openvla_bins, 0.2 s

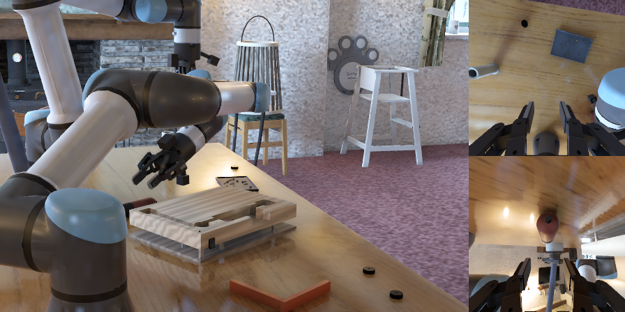R -217 57 1729, -59 60 -54, 75 16 -64, 51. L -135 -172 1979, -2 98 21, 44 20 -88, 41. Camera 525, 2 -97 -22

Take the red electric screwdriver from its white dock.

128 128 128 128 128 128 151 128 128 128 128 128 128 121
